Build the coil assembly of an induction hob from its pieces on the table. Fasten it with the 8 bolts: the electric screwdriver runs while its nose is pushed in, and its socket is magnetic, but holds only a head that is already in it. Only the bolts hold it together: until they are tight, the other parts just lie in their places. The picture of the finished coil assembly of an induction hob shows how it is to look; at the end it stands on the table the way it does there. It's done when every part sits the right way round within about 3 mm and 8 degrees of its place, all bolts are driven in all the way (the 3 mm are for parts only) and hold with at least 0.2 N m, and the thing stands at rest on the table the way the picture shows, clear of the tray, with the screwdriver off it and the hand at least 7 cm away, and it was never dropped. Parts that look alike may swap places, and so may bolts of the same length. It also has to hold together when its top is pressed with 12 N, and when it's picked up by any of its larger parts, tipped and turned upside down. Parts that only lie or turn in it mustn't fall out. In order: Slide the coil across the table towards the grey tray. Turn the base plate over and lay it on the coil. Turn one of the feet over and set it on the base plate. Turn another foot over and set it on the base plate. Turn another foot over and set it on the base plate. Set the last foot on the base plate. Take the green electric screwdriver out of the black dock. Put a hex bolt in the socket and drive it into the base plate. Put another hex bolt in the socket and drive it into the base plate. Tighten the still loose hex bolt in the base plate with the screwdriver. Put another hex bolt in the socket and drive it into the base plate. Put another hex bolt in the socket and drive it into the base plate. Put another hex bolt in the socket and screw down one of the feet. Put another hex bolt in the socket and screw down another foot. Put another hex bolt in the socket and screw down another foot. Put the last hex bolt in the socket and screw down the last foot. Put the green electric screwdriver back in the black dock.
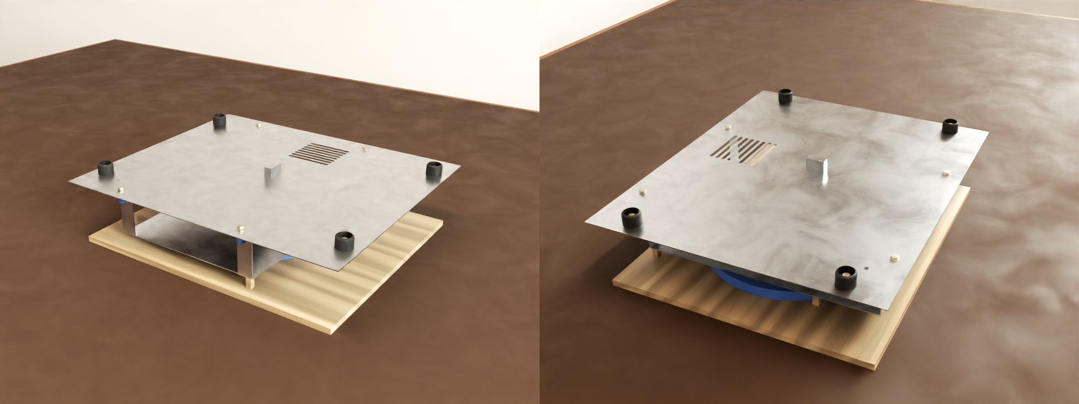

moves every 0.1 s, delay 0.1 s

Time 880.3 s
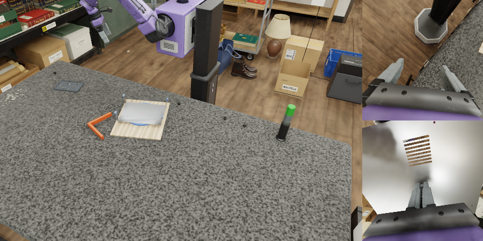C541 R456673750500600500400500496008e503574695 L396679638533595502502501400094e427586582

L482490488501538507500
L482489488502537507500
L482487489503537506500e497503486
L483487490504537506500
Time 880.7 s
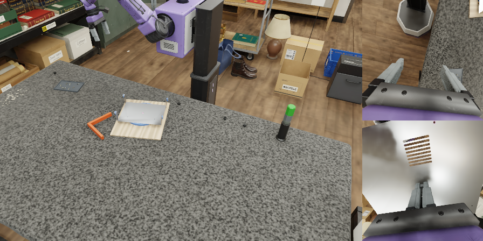C541 R456673750500600500400500496008e503574695 L389675634523597491457502410094e427587581

L483488490504538506500
L483488491504538506500
L483488491505538505500e495507478
L483488491506538504500
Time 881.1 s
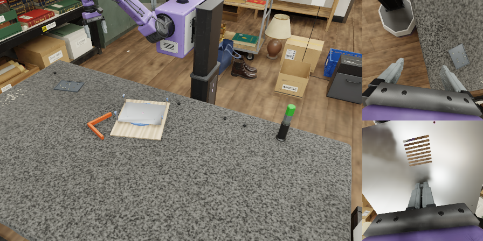C541 R456673750500600500400500496008e503575695 L383671631511599488421502439094e425588575

L482489491506537503500
L482489491506537502500
L483489492506536502500e492515476
L485489493506534501500
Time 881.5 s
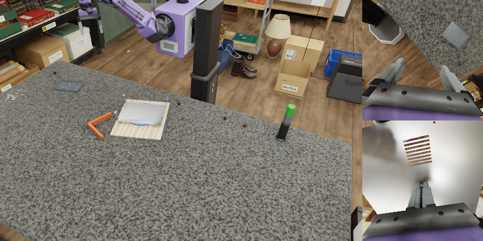C541 R456672750500600500400500496008e503575695 L377667628504600493402502480094e423592566

L488490494506529501500
L491492495505523501500
L494494496503516501500
L497497497501509501500
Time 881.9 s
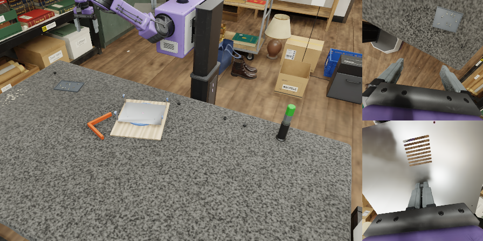C541 R456673750500600500400500496008e503574695 L372664626501600499401501515094e421597559

hold
hold
L501500500
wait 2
B499500500
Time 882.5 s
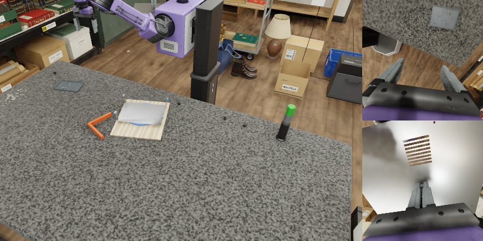C541 R456673750500600500400500496008e503574695 L372663626500600499402500520094e421598558

B490500500
B476500500
B460500500
B451500501
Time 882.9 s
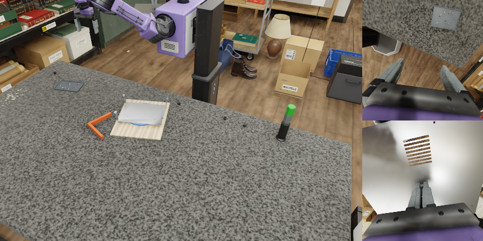C541 R459673749501600500400501496008e507574693 L374664625501600499402501520094e424598556

B451500501
R501497498 B460500501
R497500501 B476500500
R495501503 L494503504500500499500 B491500495
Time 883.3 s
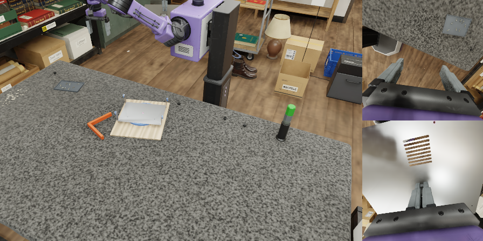C541 R478672739499600501400499496008e523574685 L394662614500600500402500520094e441598548

R502501506500502499500 L495503511500502499500 B500500480
R515500510500504500500 L497502523500504499500 B501500462
R531498514500507500500 L503499534500507500500 B500500449
R535497513500507501500 L507497535500507501500e493501528 B500500450
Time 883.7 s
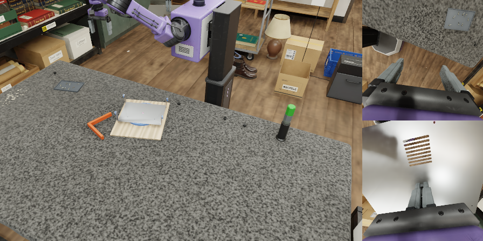C541 R486673742501600501400501503008e529574684 L393664624501600500404501526094e439597554

B500500462
R497498498500499500500 L499500496500499500500 B501500481
R474497490500495499500 L492502472501495500500 B508500496
R464497487500493499500 L490501462501493500500 B522500502
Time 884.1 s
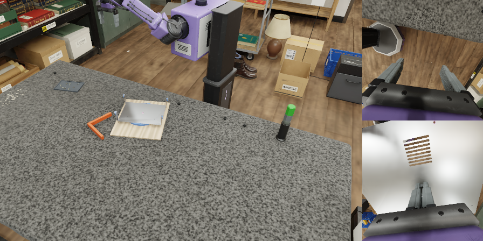C541 R510673750499600500402499520008e540573685 L399663649500600499409501542094e432598572

R470498490500494500500 L492502469501494499500 B537500501
R481501498 L494502486 B549500499
R491502504 B558500499
R497500503 B562500500
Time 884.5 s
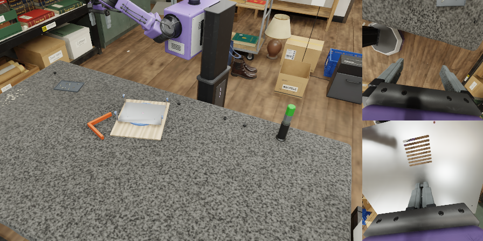C541 R489672753500600501401500512008e526574693 L386663644500600501406500535094e423598570

L500500498 B561500500
B554500500
B544500500
R502497498 B530500500
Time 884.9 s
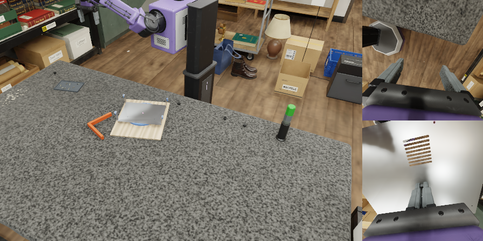C541 R468673769500600500401500512008e506575707 L365664659501600500406501535094e403598584

B515500500
B503500502
R501496496501499500500 L503497493500499501500 B499500508
R494496495501498500500 L501498488500498501500 B499500516
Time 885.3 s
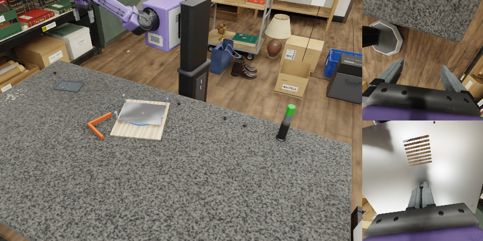C541 R461673773500600500401500512008e500575712 L359664664501600499406501535094e397598589

R486498494500497500500 L497500484500497500500 B500500524
R481499494500496500500 L495502482500496500500 B500500530
R481498492500496500500 L497501480500496500500e502505482 B500500537
R484497491500496500500 L501499479500496500500 B500500543
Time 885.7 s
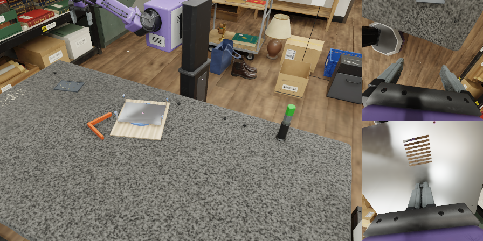C541 R450673769500600500400500503008e494575711 L358663651501600499404501527094e401598579

R485497490500496500500 L502498479500496500500 B500500549
R485498491 L502499480500497500500 B500500555
R485498491500497501500 L501500482500497500500 B500500561
R487498490500497501500 L502501483500497500500 B500500566
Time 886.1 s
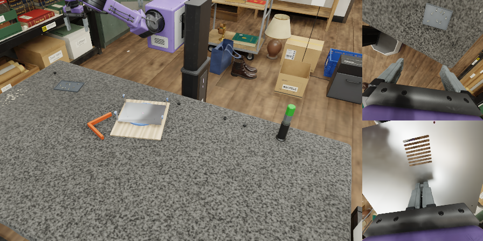C541 R429672757501600500401501485008e483576708 L359663624500600500400500509094e413600560

R489497490500496501500 L504500484500497500500 B500500570
R491498490 L505499485500497500500 B500500575
R492498491500497500500 L505499486500497500500 B500500579
R492498491 L505500488 B500500582
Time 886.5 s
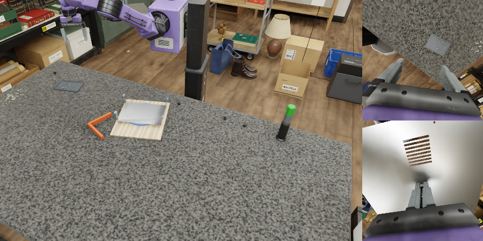C541 R404673736500600500407500462008e469577702 L367663591500600500401500486094e433601540

R494498491500497500500 L505500489500498500500 B500500585
R496498492 L506499491500498500500 B500500587
R497498493 L506499493 B500500589
R498497494500499501500 L506499495500498500500 B500500590
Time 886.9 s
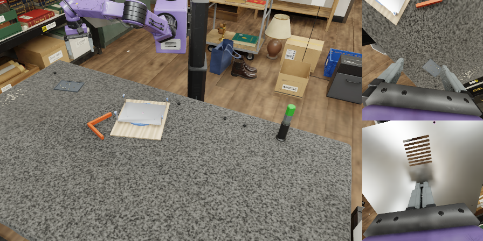C541 R382673707500600500421500439008e454577691 L385663557500600500408500460094e462602524

R499497495 L505500496 B500500592
R499497497 B500500592
R500498498500499500500 L503500498 B500500591
R501498500 L501499500 B500500589
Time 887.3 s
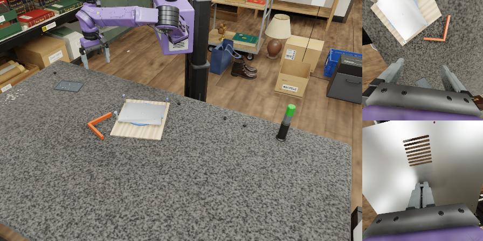C541 R369672672500600500439500420008e443578677 L412663528500600500423500437094e495603517

R501498502500500500500 L500499501 B500500588
R501498503 L498499502 B500500586
R501498504 L497500502500501500500 B500500584
R501498506500501500500 L495500503 B500500580
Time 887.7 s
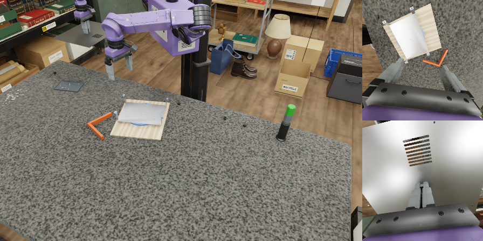C541 R366673638500600500461500408008e436578661 L443663509500600500441500419094e526603519

R500498508500502500500 L494499503500502500500 B500500577
R499498510 L492499504500502500500 B500500572
R498498511500502500500 L490499504500502500500 B500500568
R498498512500502500500 L488500504500502500500 B500500562
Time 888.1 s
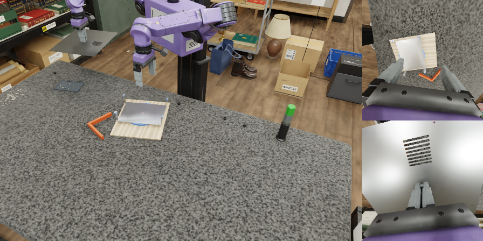C541 R369673610500600500481500402008e433577646 L471663500500600501458501409094e550602527

R497498513500503500500 L487499503500503500500 B500500557
R496498514500503500500 L486500502500503500500 B500500551
R495498514500503501500 L485499502499503500500 B500500545
R495498515500503500500 L484500502500503500500 B500500539
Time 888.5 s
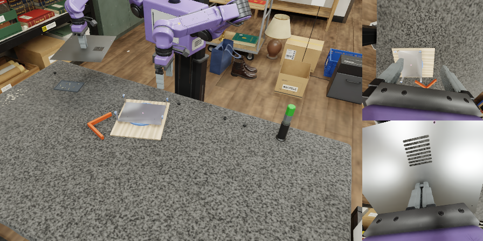C541 R374673594500600500493500400008e433577636 L488663497500600501469501405094e564600535

R495498516500504500500 L483499502500503500500e487499495 B500500532
R494498516500504500500 L482499502500504500500 B500500526
R493498517500504500500 L481500502499504500500 B500500518
R493498517500504500500 L481500501499504500500 B500500511
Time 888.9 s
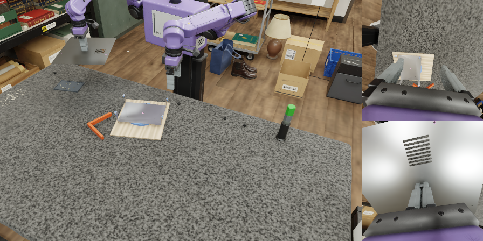C541 R378672586500600500499500400008e434576632 L498663496501600501476501403094e569599540

R492498518500504500500 L480500502500504500500
R492498517499504500500 L481499502500504500500
R494498514 L485499501
R497498510500502500500 L490500501500502501500
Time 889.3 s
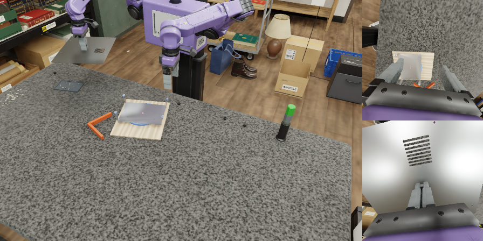C541 R376673589500600500497500400008e434575633 L494663496501600501473501404094e565598539

hold
R500498503 L498500500
R500498501
hold
